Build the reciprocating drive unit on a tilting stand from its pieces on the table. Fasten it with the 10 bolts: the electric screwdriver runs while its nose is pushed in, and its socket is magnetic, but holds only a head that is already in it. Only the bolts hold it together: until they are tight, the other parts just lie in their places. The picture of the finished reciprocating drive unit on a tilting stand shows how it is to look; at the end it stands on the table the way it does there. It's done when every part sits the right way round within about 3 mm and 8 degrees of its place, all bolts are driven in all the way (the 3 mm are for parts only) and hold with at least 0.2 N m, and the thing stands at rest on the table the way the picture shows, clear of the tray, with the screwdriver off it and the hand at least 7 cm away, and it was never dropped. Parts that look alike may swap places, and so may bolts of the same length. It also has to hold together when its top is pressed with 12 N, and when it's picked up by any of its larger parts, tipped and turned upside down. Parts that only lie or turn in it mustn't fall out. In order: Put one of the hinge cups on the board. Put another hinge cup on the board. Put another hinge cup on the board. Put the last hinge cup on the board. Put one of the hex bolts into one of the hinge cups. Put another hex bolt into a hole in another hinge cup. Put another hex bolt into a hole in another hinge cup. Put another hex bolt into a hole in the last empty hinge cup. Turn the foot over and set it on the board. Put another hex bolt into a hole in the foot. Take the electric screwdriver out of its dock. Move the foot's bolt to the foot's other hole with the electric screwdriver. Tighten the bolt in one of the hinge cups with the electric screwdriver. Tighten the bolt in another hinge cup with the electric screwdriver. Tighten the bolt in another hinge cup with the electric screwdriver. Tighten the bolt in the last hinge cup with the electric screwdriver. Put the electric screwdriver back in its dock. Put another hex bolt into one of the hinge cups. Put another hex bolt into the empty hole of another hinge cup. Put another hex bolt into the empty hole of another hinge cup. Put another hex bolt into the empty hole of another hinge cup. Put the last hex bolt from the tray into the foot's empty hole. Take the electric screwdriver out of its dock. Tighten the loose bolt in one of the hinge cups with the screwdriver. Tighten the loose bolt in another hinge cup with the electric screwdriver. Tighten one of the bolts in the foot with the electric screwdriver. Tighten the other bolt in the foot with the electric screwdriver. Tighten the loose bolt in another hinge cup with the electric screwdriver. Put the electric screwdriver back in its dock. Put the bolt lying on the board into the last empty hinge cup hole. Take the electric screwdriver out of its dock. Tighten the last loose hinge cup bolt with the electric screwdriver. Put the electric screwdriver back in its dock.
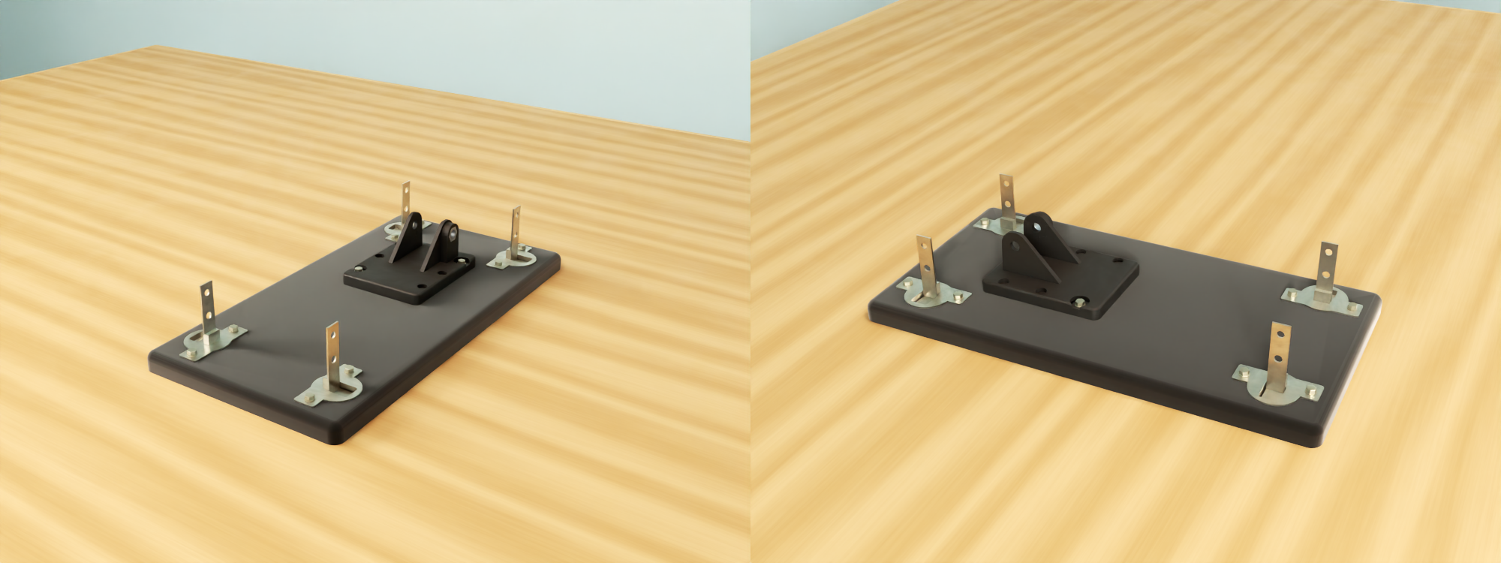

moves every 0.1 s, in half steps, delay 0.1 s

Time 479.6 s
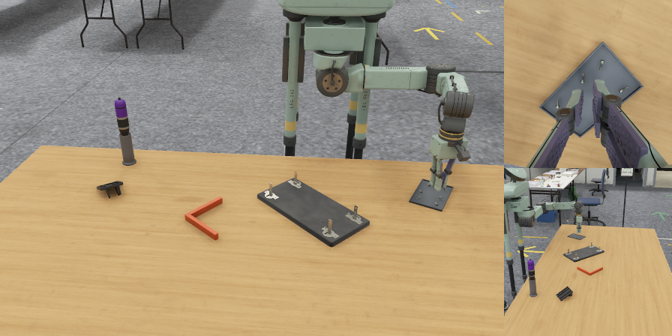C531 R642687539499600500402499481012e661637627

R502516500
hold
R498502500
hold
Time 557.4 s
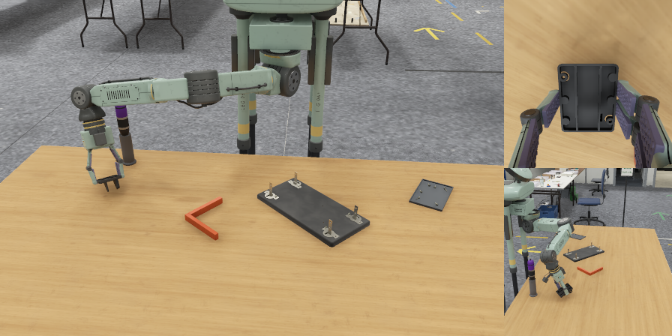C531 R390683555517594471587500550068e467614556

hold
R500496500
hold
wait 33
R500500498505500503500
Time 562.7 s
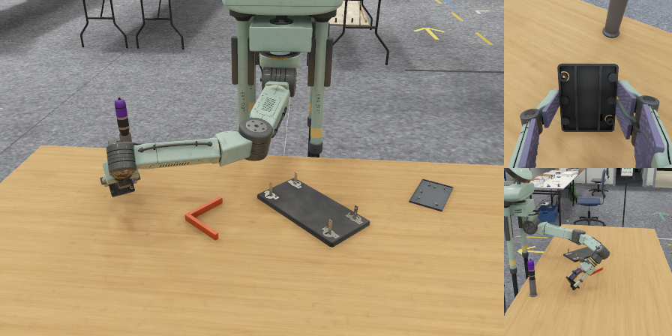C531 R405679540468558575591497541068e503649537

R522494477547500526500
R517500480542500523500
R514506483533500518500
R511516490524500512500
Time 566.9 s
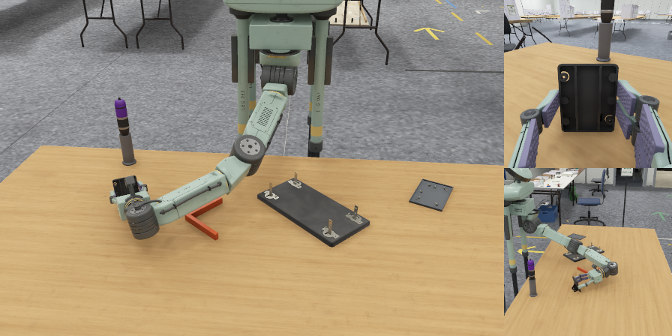C531 R410687534461522589592500540076e497662543

hold
hold
R501492494
R504480491
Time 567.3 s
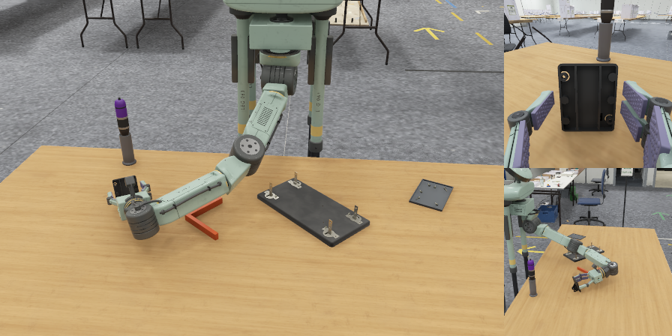C531 R410687534461522589592500540084e497662543

R508464485498500500500
R510456484496500499516
R508456485485500492500
R504466493470500487500
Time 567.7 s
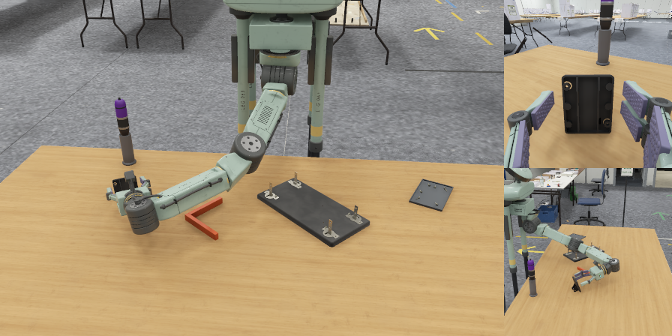C531 R411679531461526588592500540091e499657541

R500472500454502478500
R497480503443500474500e537432476
R494482509439500473500
R496480509437500472500
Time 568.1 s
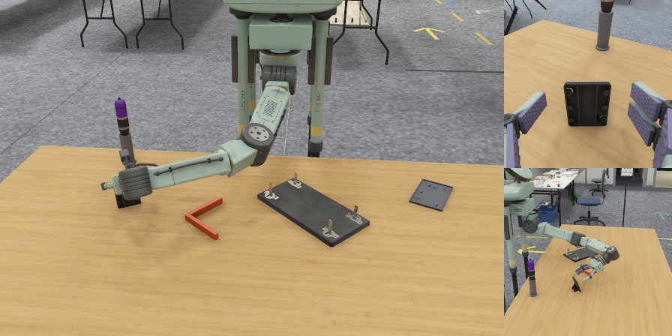C531 R411674532469563571592500540100e506645536

R498480510439500473500
R498480510437500472500e503408497
R498482510437500472500
R496480509439500473500
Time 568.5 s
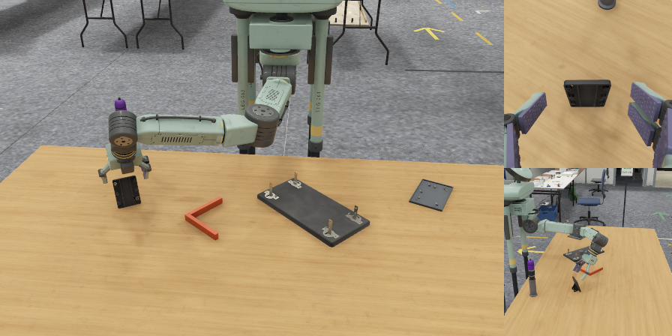C531 R410670534484592536592500540100e506627535

R498482508445500474500e471422516
R498474508452500478500
R498472510466500486500
R495472511483500494500
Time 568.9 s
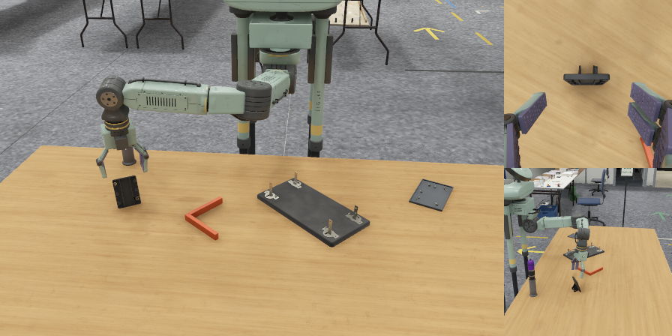C531 R410666535498600505592500540100e501613538

R495480511493500496500
R493480511
R493480513
R495478511
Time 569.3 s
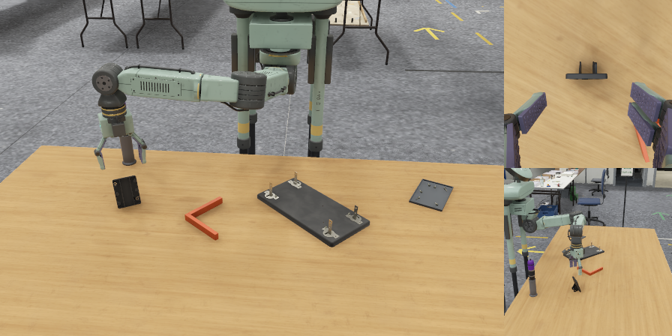C531 R409662537500600500592500540100e498610540

R494480509
R494484507
hold
hold
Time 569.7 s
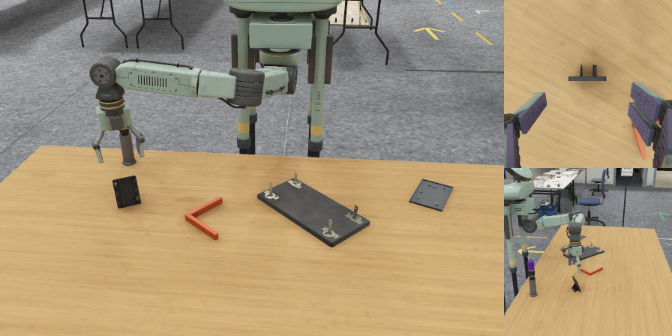C531 R408658539500600500592500540100e497609540

hold
hold
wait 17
R500500502500500500484
R499512504493500496500e494490507
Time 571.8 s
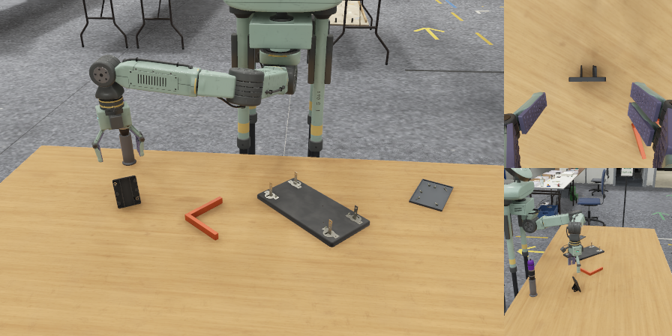C531 R408658539500600500592500540098e497609540

R498528510482500491500
R492550515466500486500
R490566516455500481500
R490566516457500481500
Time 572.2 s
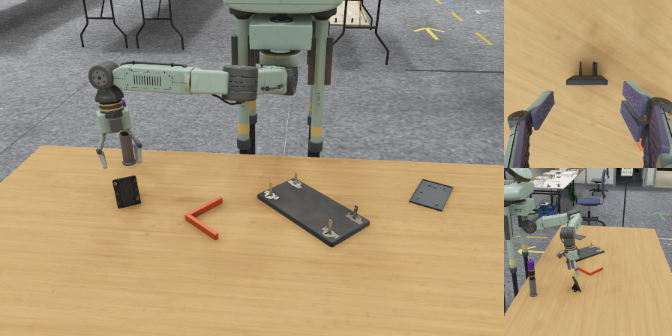C531 R407667542509598480592500540084e491607544

R495554513466500486500
R498530508479500493500e471496516
hold
R500500500498500500500
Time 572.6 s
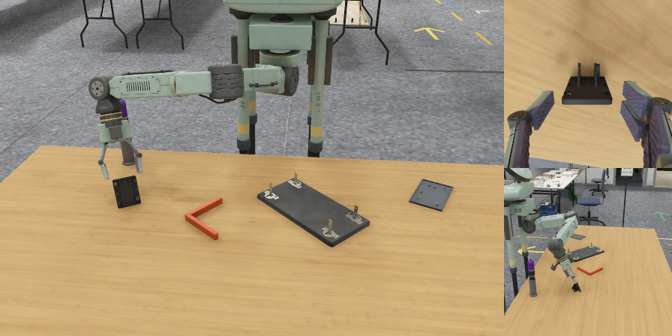C531 R406675544515592464592501540084e484607547

hold
hold
hold
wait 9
R500506498
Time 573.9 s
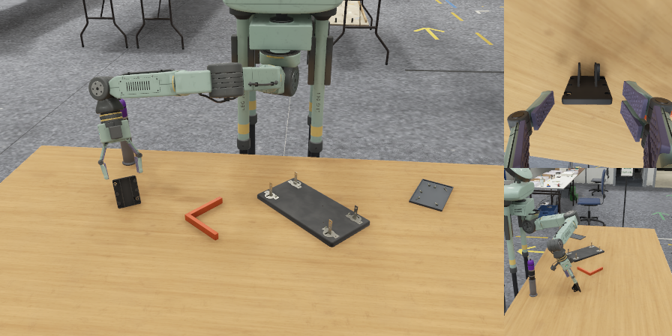C531 R406675543515592464592500540084e484607547

R503514497
R504526491
R506532485
R506532485
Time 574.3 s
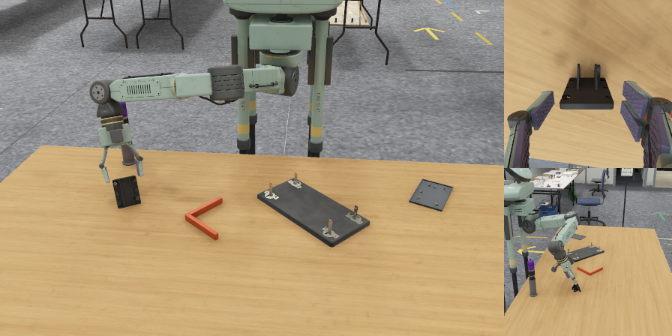C531 R407679542516592464592500540084e485609546

R503526488
R502516492
R501510494
hold
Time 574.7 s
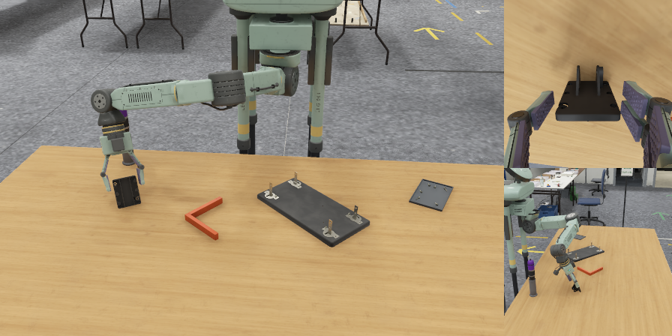C531 R407683540516592464592500540084e485612545

hold
R500500502500500500472
hold
hold
hold
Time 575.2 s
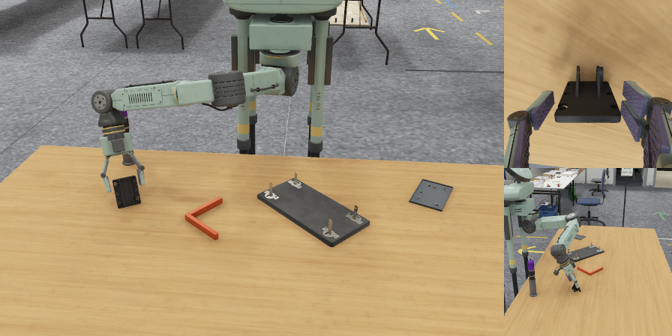C531 R407683540516592464592500540084e485612545

hold
hold
hold
hold
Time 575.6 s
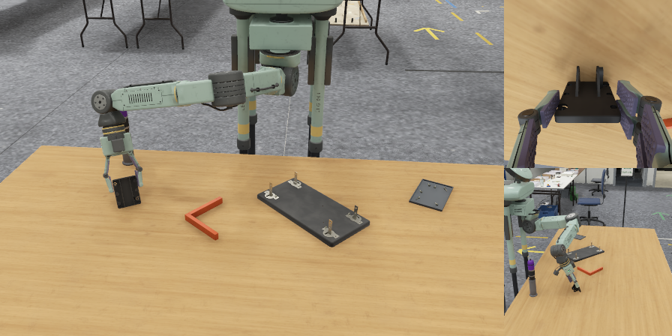C531 R407683540516592464592500540068e485612545

hold
hold
hold
hold
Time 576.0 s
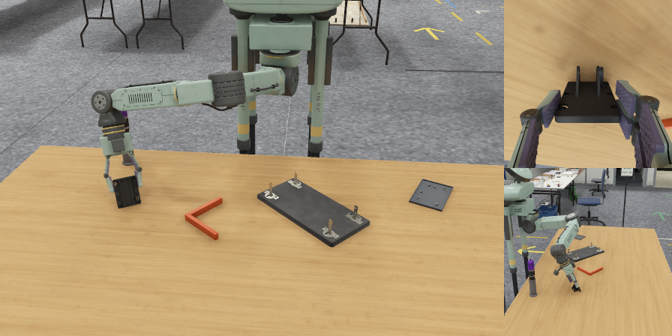C531 R407683540516592464592500540068e485612545

hold
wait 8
R500494500
R498486500
R500472500e503480503
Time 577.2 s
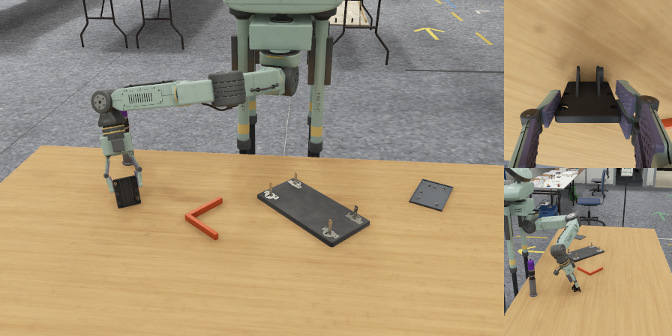C531 R407683540516592464592500540067e485611545

R502460500
R502460500
R502476500
R500488500
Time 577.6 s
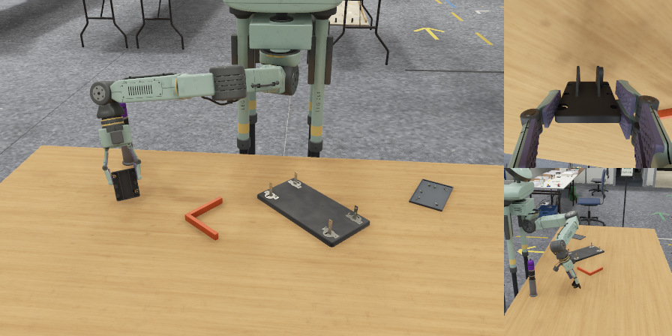C531 R407676540515592464592500540067e486607545

hold
hold
hold
hold
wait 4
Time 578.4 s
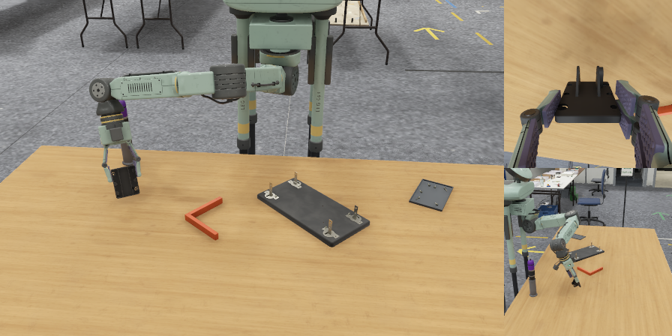C531 R407675540516592464592500540067e486607546

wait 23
R500500500501500502500
R500502500509500504500
R500504498518500509500
R499508494532500514500
R501510494543500519500e550532473
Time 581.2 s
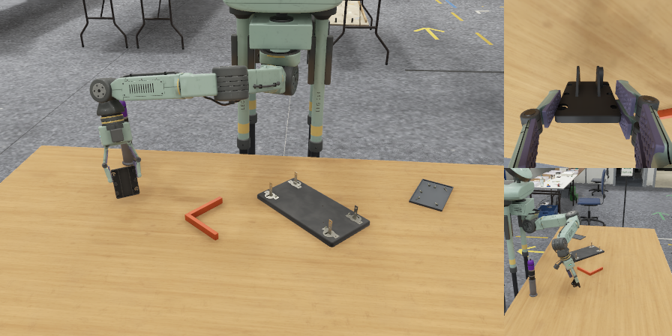C531 R407675540510596476592500540067e490610543

R501510494548500522500
R501508494548500522500
R502510492548500522500
R501510494548500522500
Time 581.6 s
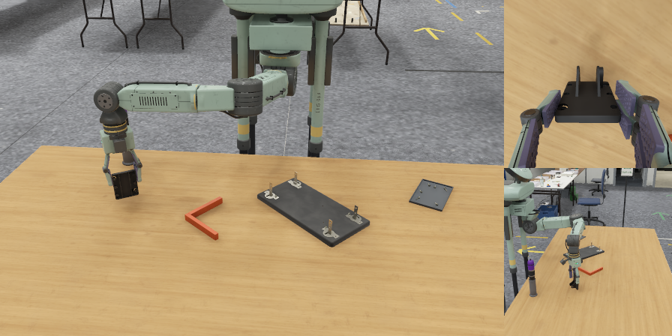C531 R408677538496599509592500540067e500620537

R503510495548500522500
R503508495550500523500e529564491
R503508495550500523500
R503506495548500522500
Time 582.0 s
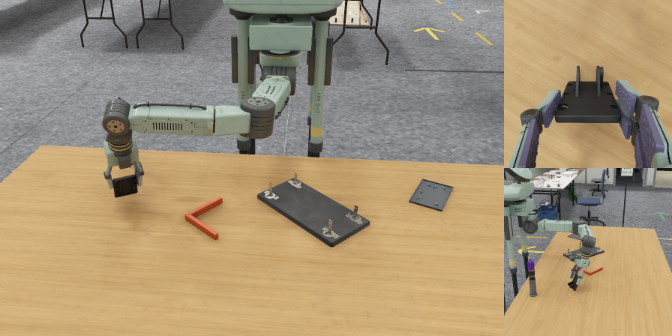C531 R408679537483591539592500540067e507634535

R504504493548500522500
R504508493549500520500e498562508
R501508494551500521500
R501508494548502522500
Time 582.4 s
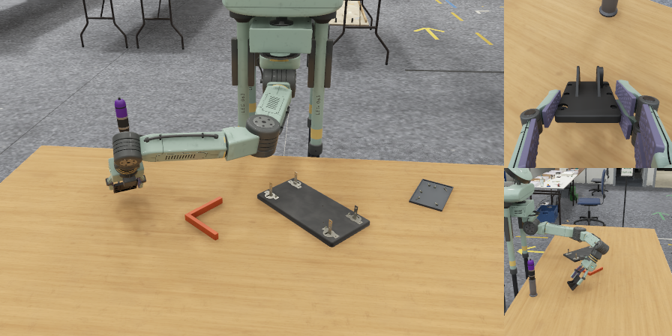C531 R409680536469565570592500540067e507646536

R503514495546500522500
R503514495541500518500
R500522498528500513500
R500528500517500508500
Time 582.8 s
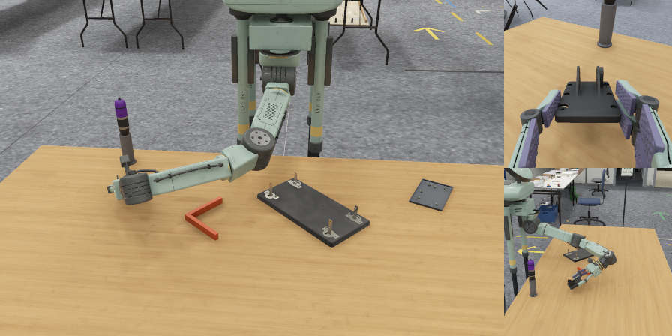C531 R410682534463540584592500540067e503657539

R500532500
R502532499
R500524498
R500516500
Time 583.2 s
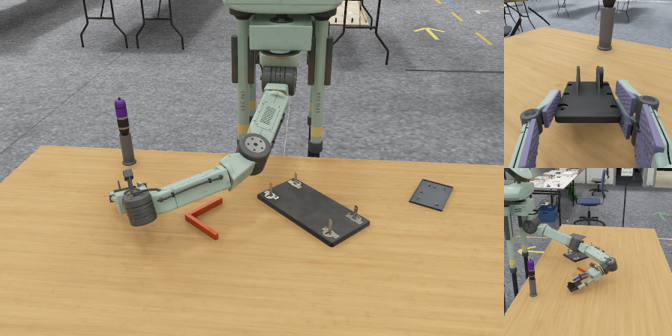C531 R410689534462535586592500540067e501661541

hold
hold
R500500500
hold
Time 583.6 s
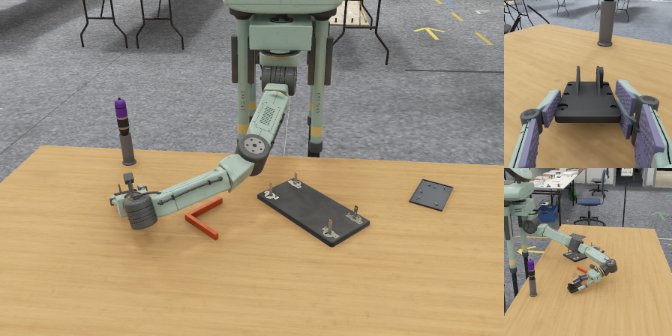C531 R410690534462536586592500540067e501661541

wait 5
R498504500
R498506500
R500506500
R500504500
R502506500
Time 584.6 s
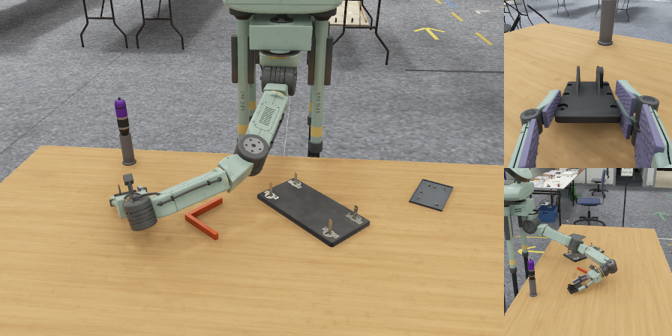C531 R409691534462536586592500540067e500661541

R500506500
R500506498
R500506498e492492500
R500500500e500500500
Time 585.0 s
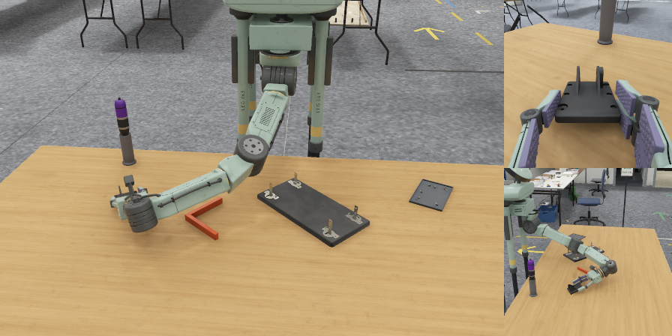C531 R410692534462535586592501540068e499661542

R500498500
R500498500500500500500
hold
hold
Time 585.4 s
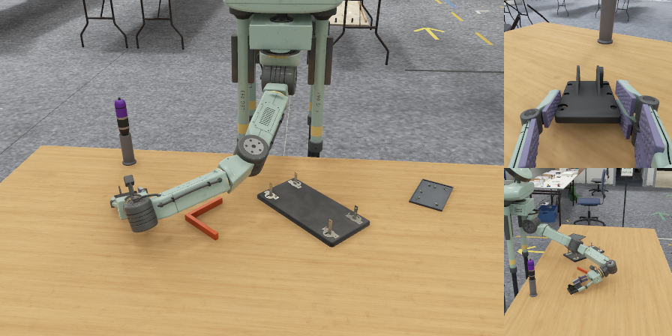C531 R410692534462535586592500540067e500662542

hold
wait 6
R500500500500500500516
hold
R500500498
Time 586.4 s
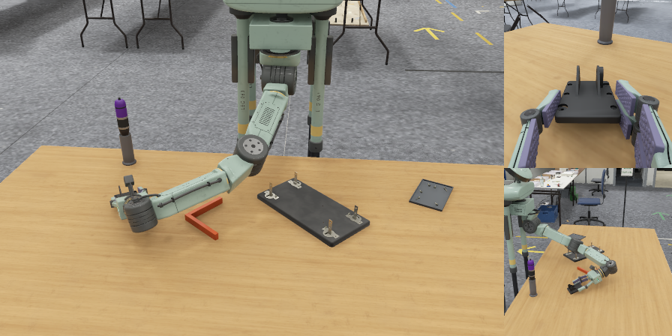C531 R410692534462535586592500540075e500662542

hold
hold
R500492498
R503482495
